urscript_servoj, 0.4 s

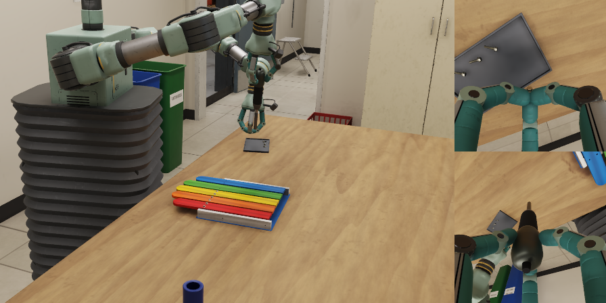R joints 108 6 -87 66 -103 111 18, 534 57 1085, -5 22 -97, -99 -17 2, 28, tips 0 -25 144, 18 9 143, -18 10 143. L joints 98 52 -120 91 -93 76 -79, 497 318 820, -8 -19 -98, 2 -98 18, 0, tips 0 7 133, 7 -4 133, -7 -4 133. Torso joints 318. Base. Camera 621 -1565 1421, -10 94 -34, 99 12 2
servoj([1.8867, 0.1017, -1.5258, 1.1587, -1.7895, 1.9311, 0.3113]) # right
rq_move(204) # right
set_thumb([0.000, -0.025, 0.144]) # right
set_index([0.018, 0.009, 0.143]) # right
set_middle([-0.018, 0.010, 0.143]) # right
servoj([1.7188, 0.9027, -2.1003, 1.5811, -1.6278, 1.3189, -1.3848]) # left
rq_move(255) # left
set_thumb([0.000, 0.007, 0.133]) # left
set_index([0.007, -0.004, 0.133]) # left
set_middle([-0.007, -0.004, 0.133]) # left
set_torso([0.318])
set_base([0.000, 0.000, 0.0000])

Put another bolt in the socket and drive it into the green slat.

servoj([1.8877, 0.1019, -1.5254, 1.1572, -1.7889, 1.9317, 0.3098]) # right
rq_move(231) # right
set_thumb([-0.001, -0.009, 0.137]) # right
set_index([0.005, 0.001, 0.136]) # right
set_middle([-0.002, -0.003, 0.133]) # right
servoj([1.5856, 1.0072, -1.8623, 1.7548, -1.4655, 0.9893, -1.7415]) # left
set_thumb([0.000, 0.004, 0.132]) # left
set_index([0.001, 0.001, 0.127]) # left
set_middle([-0.001, -0.001, 0.129]) # left
set_base([0.000, 0.000, -0.0001])
